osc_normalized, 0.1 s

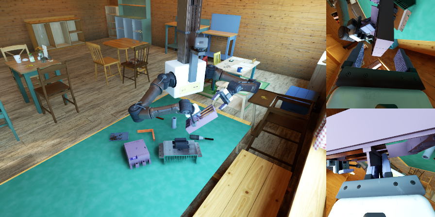R 423 -173 296, -17 74 -65, -40 -65 -64, 12. L 440 -17 349, 7 -86 -50, 45 48 -76, 78. Base. Camera 1286 -904 1024, -75 40 -53, 47 88 0

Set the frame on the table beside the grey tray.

[-0.046, -0.003, -0.007, -0.001, -0.007, 0.015, 1.00, -0.043, -0.003, -0.014, -0.017, -0.020, 0.000, -0.65, 0.000, 0.000, 0.000]
